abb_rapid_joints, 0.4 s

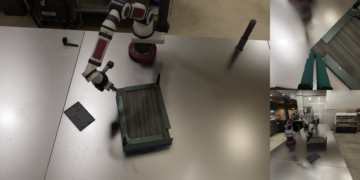R joints 24 43 83 -21 93 -17, 351 -125 125, -33 26 -91, 60 80 1, 6. Camera 981 36 1108, -54 -5 -84, -8 100 0
MoveAbsJ [23.5,43.2,83.4,-21.3,92.6,-16.9], vmax, fine, tool0;
g_MoveTo 5.8;

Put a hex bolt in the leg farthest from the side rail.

MoveAbsJ [19.0,46.7,81.3,-23.9,113.1,-23.4], vmax, fine, tool0;
g_MoveTo 0.0;
